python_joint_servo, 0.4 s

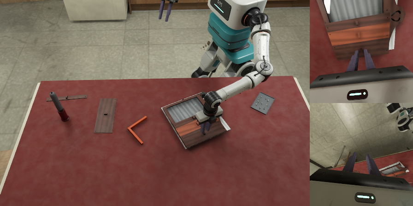R joints 115 79 -101 134 -86 73 21, 397 -245 240, 35 25 -91, -57 82 0, 40. L joints 68 60 -67 57 -101 87 -93, 506 547 74, 0 0 -100, -100 -3 0, 22. Torso joints 342. Base. Camera 1011 1109 1235, -22 -57 -79, -92 39 -2
right.servo_j([2.005, 1.379, -1.760, 2.344, -1.505, 1.269, 0.375])
right.gripper.move(0.040)
left.servo_j([1.187, 1.054, -1.169, 1.001, -1.762, 1.526, -1.627])
left.gripper.move(0.022)
torso.move(0.342)
base.move(0.000, 0.000, 0.000)

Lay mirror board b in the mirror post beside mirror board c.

right.servo_j([2.004, 1.391, -1.760, 2.346, -1.506, 1.273, 0.374])
left.servo_j([1.193, 1.041, -1.171, 0.990, -1.767, 1.529, -1.624])
base.move(0.002, 0.000, -0.010)
